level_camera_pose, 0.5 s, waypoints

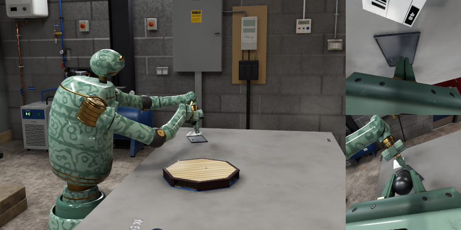R 100 458 2240, 24 36 90, 96 7 -28, 36. L 133 568 2395, 15 85 -50, 97 -22 -7, 2. Base. Camera 1373, 0 19 98, 100 2 0
R525615810524536590596507472036 L533642849515585450597478493002 B500500500

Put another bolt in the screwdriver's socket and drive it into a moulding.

R525614810524535590596507472026 L533640847515585450597478493000
